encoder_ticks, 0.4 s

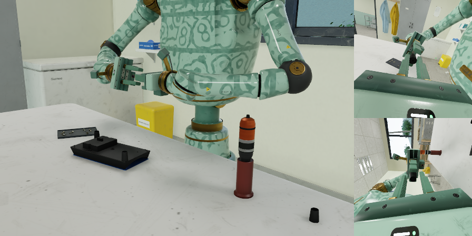R joints 29 46 -63 112 -43 38 -41, 324 -11 241, 0 100 2, 26 2 -97, 34. L joints 17 41 -46 113 139 -47 -78, 324 16 242, 0 -100 -1, -100 0 0, 19. Torso joints 388. Base. Camera 967 913 395, -64 -72 -25, -75 66 0
2377,2574,1330,3323,1555,2483,1580,34,2241,2514,1522,3332,3626,1513,1162,19,388,0,0,2048

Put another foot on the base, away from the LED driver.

2378,2574,1330,3324,1555,2483,1581,0,2241,2514,1523,3332,3627,1512,1161,0,388,0,0,2048
